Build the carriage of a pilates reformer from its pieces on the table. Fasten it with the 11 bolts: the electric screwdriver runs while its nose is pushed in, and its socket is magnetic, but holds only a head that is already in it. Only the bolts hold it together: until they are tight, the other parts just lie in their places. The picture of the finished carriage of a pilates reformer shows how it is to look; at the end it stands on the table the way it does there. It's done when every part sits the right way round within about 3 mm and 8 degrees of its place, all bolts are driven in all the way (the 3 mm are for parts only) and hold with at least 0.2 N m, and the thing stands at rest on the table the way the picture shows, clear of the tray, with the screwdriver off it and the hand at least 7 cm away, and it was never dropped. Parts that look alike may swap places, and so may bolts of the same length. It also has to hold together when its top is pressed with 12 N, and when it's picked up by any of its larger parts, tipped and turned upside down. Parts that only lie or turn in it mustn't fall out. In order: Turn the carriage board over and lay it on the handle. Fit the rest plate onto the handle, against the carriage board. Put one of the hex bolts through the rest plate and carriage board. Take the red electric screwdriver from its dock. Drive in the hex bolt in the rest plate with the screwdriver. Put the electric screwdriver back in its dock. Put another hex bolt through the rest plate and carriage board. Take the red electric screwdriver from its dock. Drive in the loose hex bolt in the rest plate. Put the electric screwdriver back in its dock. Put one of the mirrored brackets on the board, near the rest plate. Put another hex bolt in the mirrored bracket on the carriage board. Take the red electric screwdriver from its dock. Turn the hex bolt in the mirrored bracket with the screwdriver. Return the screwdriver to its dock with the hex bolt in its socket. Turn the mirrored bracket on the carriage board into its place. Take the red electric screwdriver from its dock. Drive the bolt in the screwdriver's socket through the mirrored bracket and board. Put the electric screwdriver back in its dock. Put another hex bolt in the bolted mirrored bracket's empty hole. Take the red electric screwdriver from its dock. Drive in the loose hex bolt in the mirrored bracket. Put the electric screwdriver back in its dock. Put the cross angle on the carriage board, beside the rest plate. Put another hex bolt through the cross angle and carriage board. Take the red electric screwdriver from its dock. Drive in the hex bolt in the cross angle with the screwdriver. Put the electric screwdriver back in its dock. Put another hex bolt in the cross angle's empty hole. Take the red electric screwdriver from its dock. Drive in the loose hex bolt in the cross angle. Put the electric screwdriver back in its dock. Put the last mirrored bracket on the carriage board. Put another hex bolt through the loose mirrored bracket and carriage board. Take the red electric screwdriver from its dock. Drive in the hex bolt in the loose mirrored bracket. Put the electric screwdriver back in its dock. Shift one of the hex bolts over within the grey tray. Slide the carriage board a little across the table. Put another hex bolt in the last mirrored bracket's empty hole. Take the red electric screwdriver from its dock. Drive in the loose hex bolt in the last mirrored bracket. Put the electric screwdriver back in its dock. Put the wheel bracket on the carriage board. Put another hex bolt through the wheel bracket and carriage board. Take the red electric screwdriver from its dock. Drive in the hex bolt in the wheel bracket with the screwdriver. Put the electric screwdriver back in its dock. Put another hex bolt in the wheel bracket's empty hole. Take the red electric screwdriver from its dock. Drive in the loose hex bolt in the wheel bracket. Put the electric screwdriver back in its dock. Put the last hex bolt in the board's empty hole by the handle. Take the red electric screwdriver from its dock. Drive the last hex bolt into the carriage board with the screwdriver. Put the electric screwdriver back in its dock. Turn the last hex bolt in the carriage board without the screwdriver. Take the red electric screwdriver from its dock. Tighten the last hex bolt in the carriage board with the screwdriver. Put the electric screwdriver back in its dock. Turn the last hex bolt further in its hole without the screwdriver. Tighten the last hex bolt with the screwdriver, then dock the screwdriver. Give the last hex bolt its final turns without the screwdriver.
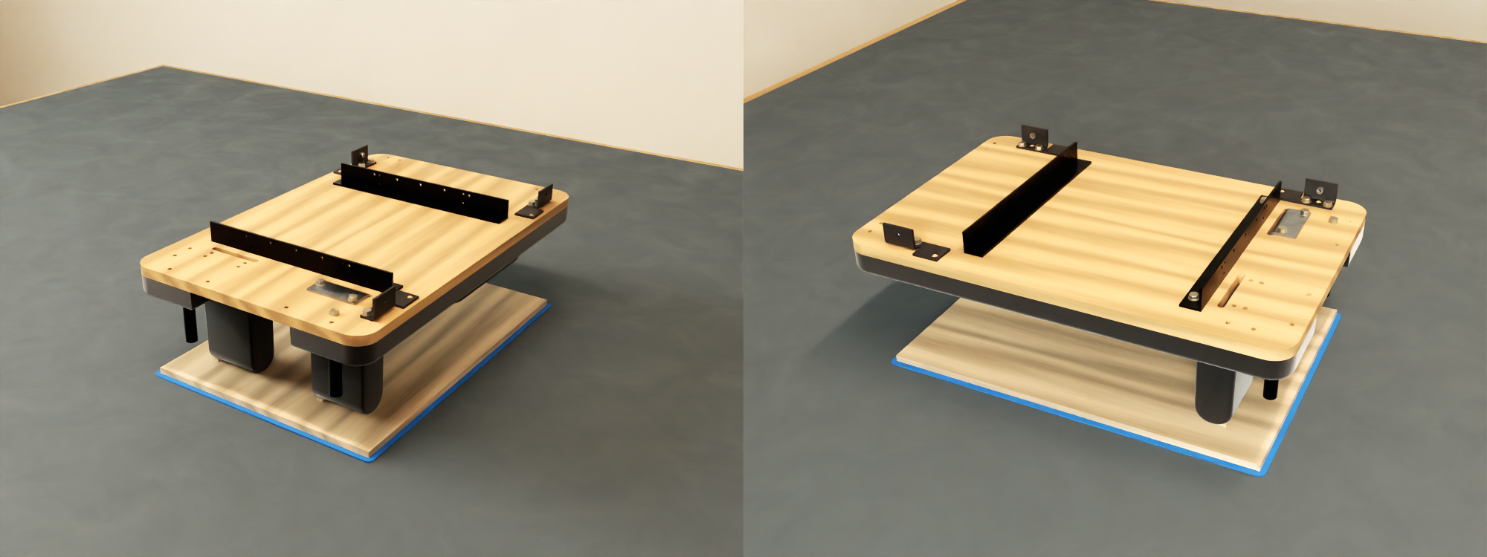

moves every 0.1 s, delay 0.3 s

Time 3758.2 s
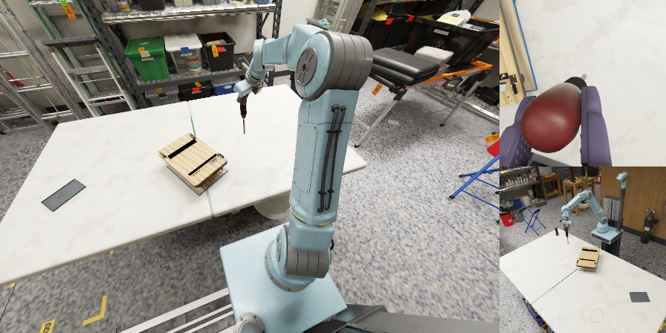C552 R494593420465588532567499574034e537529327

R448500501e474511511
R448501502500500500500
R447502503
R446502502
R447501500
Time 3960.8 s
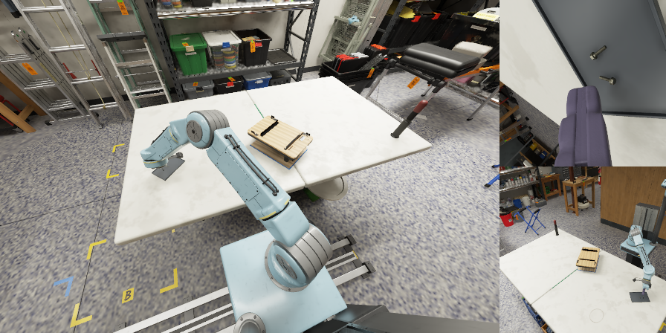C552 R392662384465580549556559442000e473573342

R500498500518476488500
R501499500519475487500
R500500500519476487500
R499500499519477487500
R499499499520478487500
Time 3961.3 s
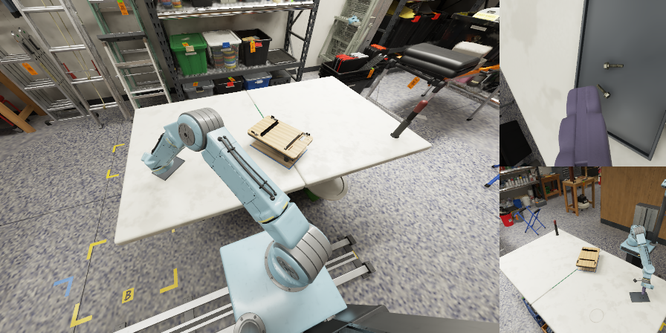C552 R392661384457571555585553498000e470569337

R500498499520479487500
R500499500520480487500
R500500500518483488514
R500506500513488491511
R501512500508493495500
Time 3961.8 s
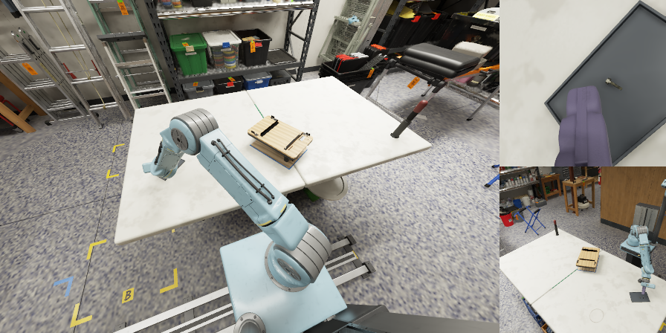C552 R391660383449562560584521550000e467568333

R501514500504496497500
R500511500
R499507500
R500504500
hold
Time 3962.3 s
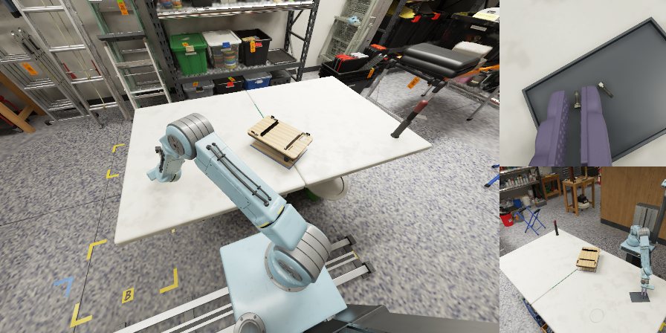C552 R392665383446557562575500566011e464571332

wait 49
R499501500
R499502499500501500500
R498502498
R498501498
R499502499
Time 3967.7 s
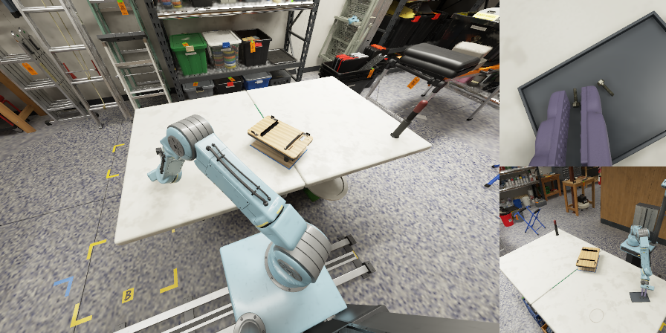C552 R391667383446557562576500565011e464573332

R500503500
R500504500
R500504500
hold
R500501500
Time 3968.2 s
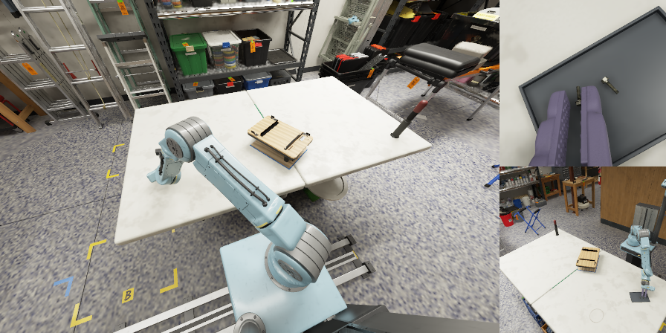C552 R391668382447557562576500565011e463573332

R500501501
hold
R500501500
R500501500
R499502500
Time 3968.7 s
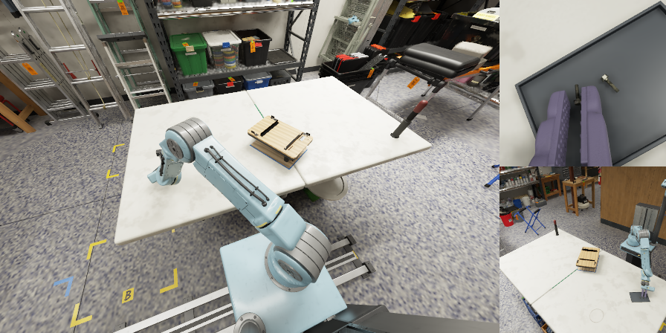C552 R391669383447557562576500565011e462575332

hold
R500501499
R501502500
R500500500
hold
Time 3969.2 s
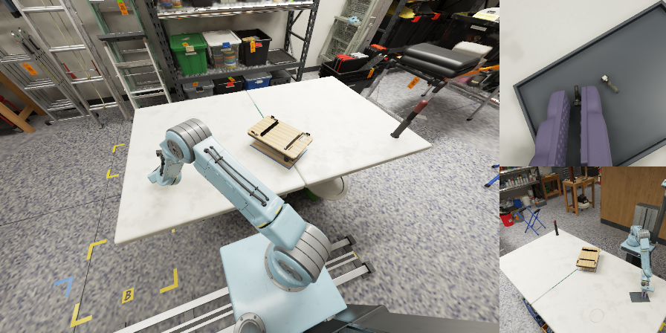C552 R391670383447557562576500565011e462575332

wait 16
R501501499
R501501498
R500501498
R500501498
hold
hold
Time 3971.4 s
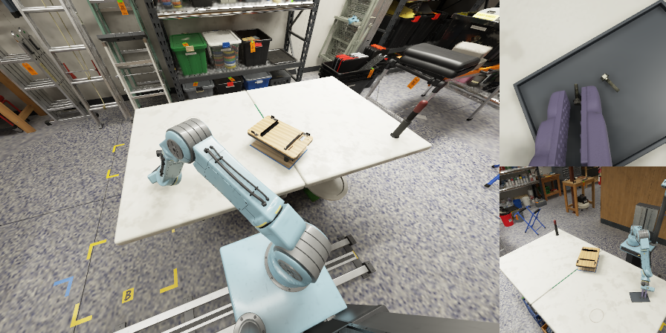C552 R391670382447557563576500565011e462575332

hold
R500501500500500500497
hold
hold
hold
R500501500
